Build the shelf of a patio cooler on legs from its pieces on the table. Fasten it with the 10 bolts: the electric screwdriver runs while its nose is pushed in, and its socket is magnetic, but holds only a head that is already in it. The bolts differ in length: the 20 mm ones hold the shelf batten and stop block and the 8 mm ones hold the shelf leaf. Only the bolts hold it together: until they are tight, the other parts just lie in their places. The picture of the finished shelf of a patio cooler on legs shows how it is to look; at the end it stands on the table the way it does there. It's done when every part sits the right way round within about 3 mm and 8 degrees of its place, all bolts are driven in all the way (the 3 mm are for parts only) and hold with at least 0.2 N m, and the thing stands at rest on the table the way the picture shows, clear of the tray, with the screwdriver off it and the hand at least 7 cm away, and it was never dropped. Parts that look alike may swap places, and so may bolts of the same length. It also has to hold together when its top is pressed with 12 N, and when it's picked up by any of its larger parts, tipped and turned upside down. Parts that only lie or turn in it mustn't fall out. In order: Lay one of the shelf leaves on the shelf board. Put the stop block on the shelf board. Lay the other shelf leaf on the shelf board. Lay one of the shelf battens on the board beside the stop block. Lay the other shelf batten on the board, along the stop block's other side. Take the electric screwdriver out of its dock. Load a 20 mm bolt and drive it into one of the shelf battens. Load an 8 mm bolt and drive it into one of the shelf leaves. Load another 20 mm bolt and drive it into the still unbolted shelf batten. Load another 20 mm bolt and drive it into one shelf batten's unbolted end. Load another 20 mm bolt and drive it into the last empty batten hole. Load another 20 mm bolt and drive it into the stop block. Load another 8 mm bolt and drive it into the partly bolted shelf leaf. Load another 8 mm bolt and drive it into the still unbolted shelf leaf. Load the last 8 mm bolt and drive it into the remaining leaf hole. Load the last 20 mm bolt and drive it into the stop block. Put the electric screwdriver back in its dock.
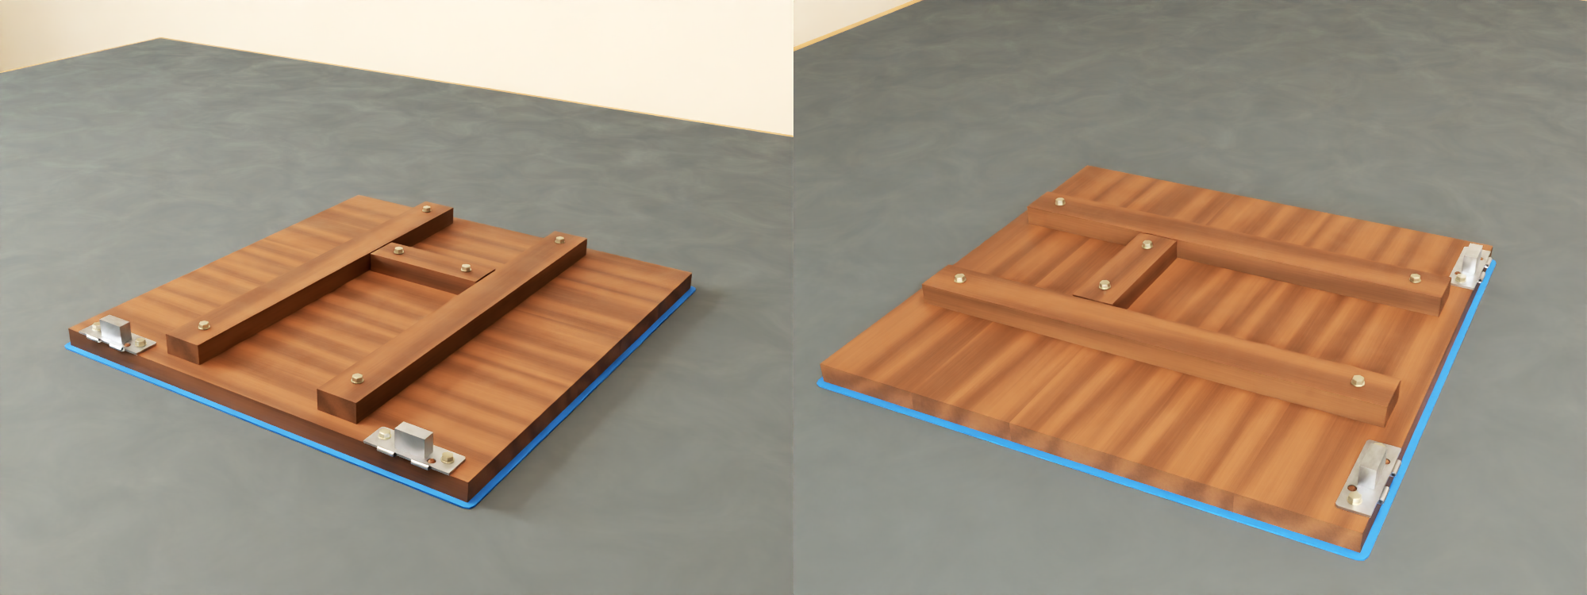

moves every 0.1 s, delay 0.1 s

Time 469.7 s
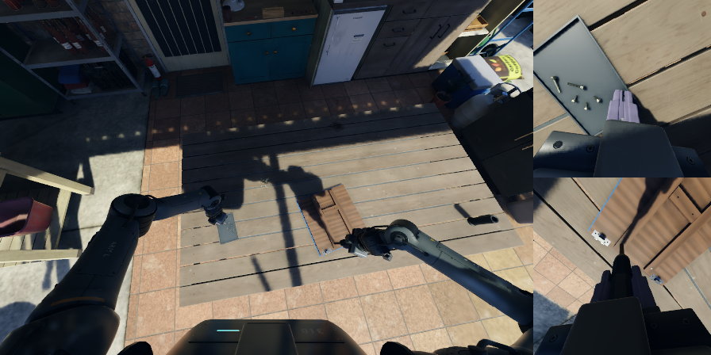C568 R587706254504600501537497593029e639601214 L435748283492598480409501542002e412618272 E500569

R500504499
hold
hold
hold
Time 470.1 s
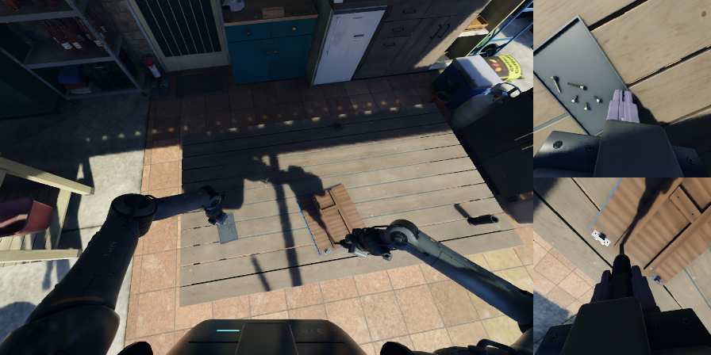C568 R587706254504600501537497593029e639601214 L435748283492598480409501542002e412618272 E500569

hold
hold
hold
hold
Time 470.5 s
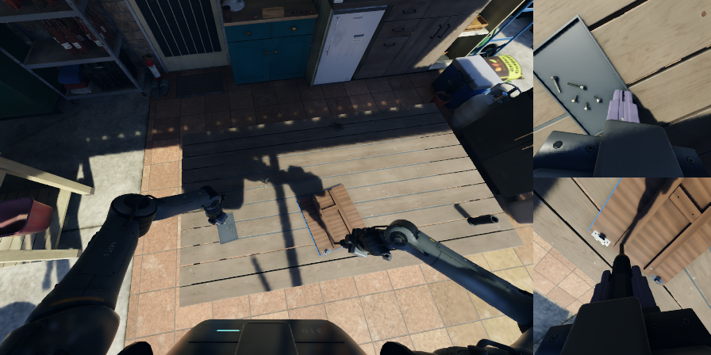C568 R587706254504600501537497593029e639601214 L435748283492598480409501542002e412618272 E500569

R500504499
hold
hold
hold
